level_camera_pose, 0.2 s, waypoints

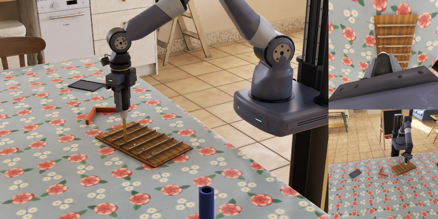R -157 619 1477, -1 100 0, 51 0 86, 36. Base. Camera 773, -1 40 92, 100 3 0
R461655619499600500551500586036 B500500500

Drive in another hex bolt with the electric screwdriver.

R461656619499600499551501586000 B501500500
